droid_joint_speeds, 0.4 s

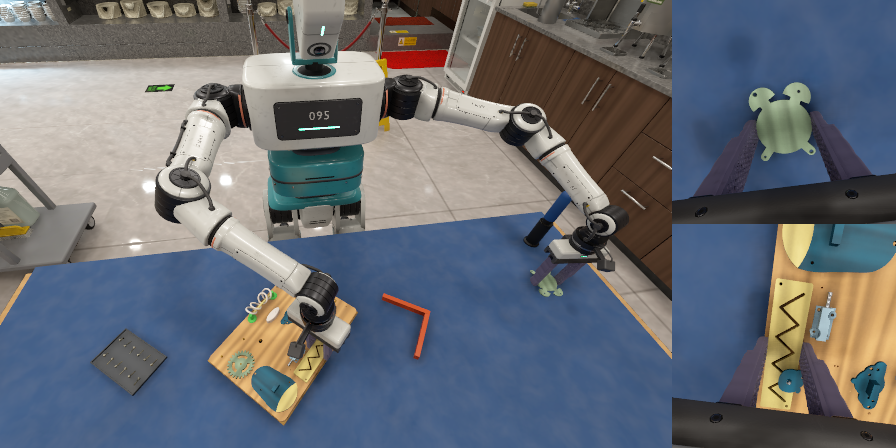R joints 90 10 -114 67 -80 68 98, 532 -57 32, 0 0 -100, -68 -73 0, 38. L joints 82 68 -109 50 -74 68 -27, 436 636 14, 0 -1 -100, -12 -99 1, 62. Torso joints 344. Base. Camera 804 -81 768, -67 13 -73, 17 99 2

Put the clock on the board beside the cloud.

[0.01, 0.01, 0.00, 0.01, 0.00, 0.01, 0.01, 1.00, 0.04, 0.02, 0.00, 0.03, -0.03, 0.04, 0.02, 0.59, 0.000, 0.000, 0.000, 0.000]
